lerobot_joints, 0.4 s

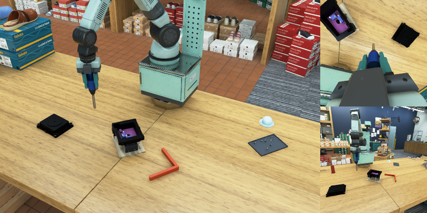R joints 36 25 18 116 -11 40 -42, 392 -183 248, 0 0 -100, 51 -86 0, 33. Camera 1320 670 973, -72 -40 -57, -48 88 0
{"j1.pos": 35.7, "j2.pos": 25.4, "j3.pos": 17.5, "j4.pos": 115.8, "j5.pos": -11.5, "j6.pos": 40.3, "j7.pos": -41.8, "grip.pos": 36}

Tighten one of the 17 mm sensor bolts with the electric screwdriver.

{"j1.pos": 24.1, "j2.pos": 25.8, "j3.pos": 20.0, "j4.pos": 115.5, "j5.pos": -13.2, "j6.pos": 40.9, "j7.pos": -34.2, "grip.pos": 1}
